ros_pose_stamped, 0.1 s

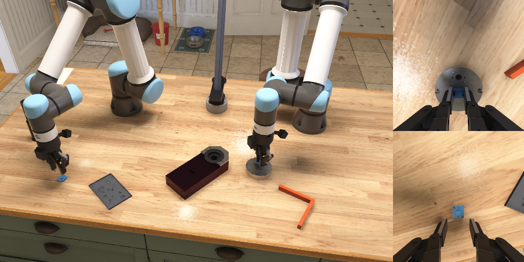R 545 -523 69, 0 0 -100, 31 95 0, 41. L 381 211 59, -1 3 -100, 88 48 1, 19. Camera 1408 142 1025, -76 -13 -64, -16 99 -1
right_pose: {position: {x: 0.5446, y: -0.5233, z: 0.0687}, orientation: {x: 0.155, y: 0.988, z: 0.000, w: 0.000}}
right_gripper: {position: 0.0413}
left_pose: {position: {x: 0.3809, y: 0.2114, z: 0.0587}, orientation: {x: -0.509, y: -0.861, z: -0.010, w: 0.012}}
left_gripper: {position: 0.0194}

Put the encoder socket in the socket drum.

right_pose: {position: {x: 0.5445, y: -0.5234, z: 0.0687}, orientation: {x: 0.155, y: 0.988, z: 0.000, w: 0.000}}
left_pose: {position: {x: 0.3813, y: 0.2101, z: 0.0587}, orientation: {x: -0.509, y: -0.860, z: -0.014, w: 0.021}}
left_gripper: {position: 0.0147}
